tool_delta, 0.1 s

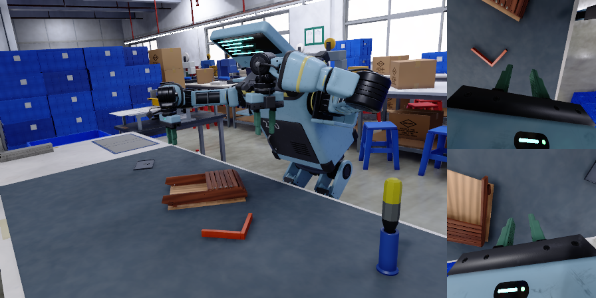R -253 340 1418, 0 100 1, -60 -1 80, 30. L 116 235 1040, -4 100 -1, 95 4 32, 37. Base. Camera 513, -2 27 96, 100 8 0

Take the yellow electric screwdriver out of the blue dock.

R500500500 L450514497499499494503
